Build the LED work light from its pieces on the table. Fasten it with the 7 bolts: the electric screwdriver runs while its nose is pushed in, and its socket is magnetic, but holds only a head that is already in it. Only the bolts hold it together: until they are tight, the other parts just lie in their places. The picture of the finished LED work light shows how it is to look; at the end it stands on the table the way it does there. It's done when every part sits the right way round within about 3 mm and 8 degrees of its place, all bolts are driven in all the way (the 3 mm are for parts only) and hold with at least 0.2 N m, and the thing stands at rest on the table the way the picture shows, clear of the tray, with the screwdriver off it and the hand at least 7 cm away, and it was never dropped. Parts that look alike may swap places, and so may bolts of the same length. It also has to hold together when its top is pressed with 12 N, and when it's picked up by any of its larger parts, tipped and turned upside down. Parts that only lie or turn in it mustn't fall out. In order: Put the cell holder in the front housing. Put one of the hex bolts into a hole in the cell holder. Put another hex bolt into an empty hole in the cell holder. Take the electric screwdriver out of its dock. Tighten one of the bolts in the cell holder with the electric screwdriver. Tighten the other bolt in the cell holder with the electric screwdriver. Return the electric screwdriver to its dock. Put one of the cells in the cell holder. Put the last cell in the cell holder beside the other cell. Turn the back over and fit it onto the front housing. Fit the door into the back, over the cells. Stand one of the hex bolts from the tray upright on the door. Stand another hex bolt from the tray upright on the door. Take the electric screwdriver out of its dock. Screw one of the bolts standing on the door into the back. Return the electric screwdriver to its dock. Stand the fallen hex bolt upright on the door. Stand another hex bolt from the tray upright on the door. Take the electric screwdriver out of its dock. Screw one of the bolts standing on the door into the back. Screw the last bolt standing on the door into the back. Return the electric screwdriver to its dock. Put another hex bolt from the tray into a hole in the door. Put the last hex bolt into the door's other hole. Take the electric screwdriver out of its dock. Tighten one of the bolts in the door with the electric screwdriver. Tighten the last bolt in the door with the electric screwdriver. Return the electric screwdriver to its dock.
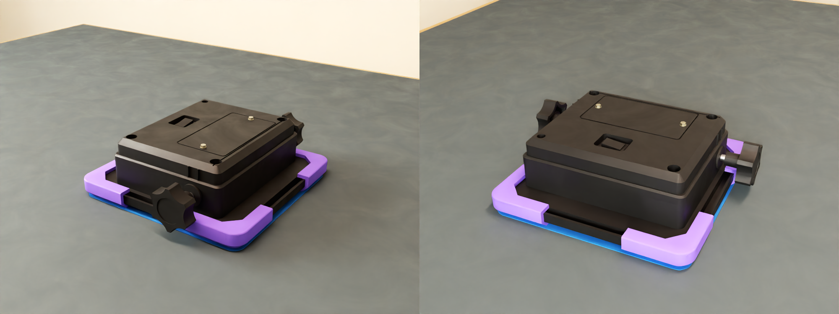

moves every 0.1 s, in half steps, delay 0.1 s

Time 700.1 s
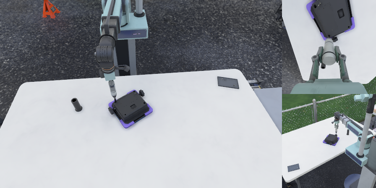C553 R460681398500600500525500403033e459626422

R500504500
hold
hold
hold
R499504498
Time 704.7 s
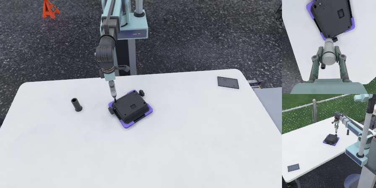C553 R460681398501600500525500403033e459626422

R500498500
R500498500
hold
R500504500
R500508500
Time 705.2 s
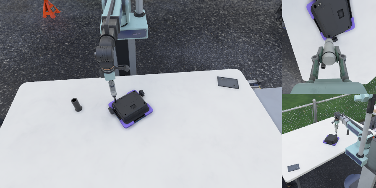C553 R460681398500600500525500403033e459626423

R499510498
hold
hold
hold
R500504500
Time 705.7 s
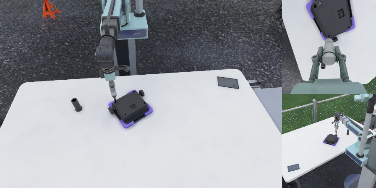C553 R460682398500600500525500403033e459627422

hold
hold
hold
hold
hold
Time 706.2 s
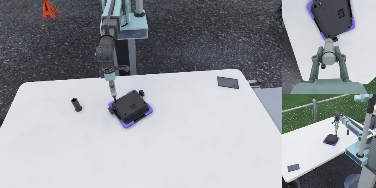C553 R460682398501600500525499403033e459626423

hold
hold
hold
hold
hold
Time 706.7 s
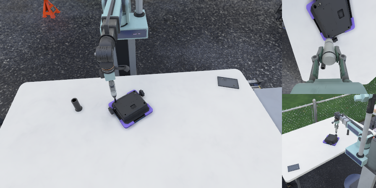C553 R460681398501600500525499403033e459626423

hold
hold
hold
hold
R499506498
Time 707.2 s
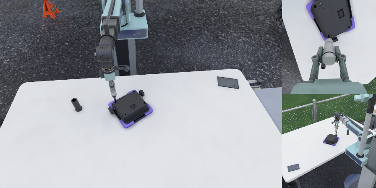C553 R460682398501600499525499403033e459626423

hold
hold
hold
hold
hold
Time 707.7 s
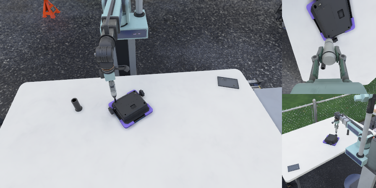C553 R460682398501600500525500403033e459627422

hold
hold
hold
R500500500
R500498500
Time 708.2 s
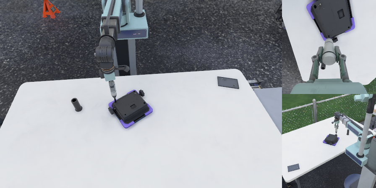C553 R460681398501600500525500403033e459626422

R500498500
R499500498501500502500
R499504498
R497508499
R498510501
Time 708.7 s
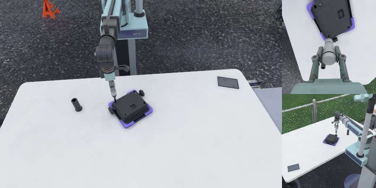C553 R460681397501600500525500403033e459626422

hold
hold
hold
hold
hold
